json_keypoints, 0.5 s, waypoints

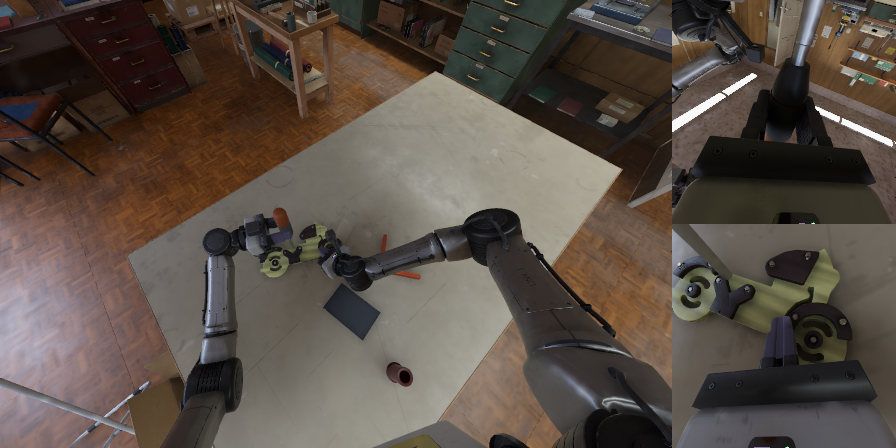R 493 -51 31, 70 39 -60, 48 -88 0, 0. L 537 40 178, 0 -100 2, 100 0 0, 35. Base. Head -16 62. Camera 223 -18 738, 45 -13 -88, -27 -96 0
{"right": {"points": [408.7, -97.8, 102.8, 488.3, -42.5, 31.3, 497.9, -60.0, 31.3]}, "left": {"points": [537.2, 159.6, 175.5, 564.6, 39.6, 178.2, 509.8, 39.7, 178.3]}, "base": [0.0, 0.0, 0.000], "head": [-0.275, 1.082]}

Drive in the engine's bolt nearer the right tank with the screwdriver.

{"right": {"points": [406.4, -98.6, 93.7, 484.9, -44.1, 20.5, 494.6, -61.9, 20.5]}, "left": {"points": [535.0, 142.2, 164.7, 545.1, 22.2, 167.7, 525.1, 22.2, 167.8]}, "base": [0.2, 0.0, 0.000]}
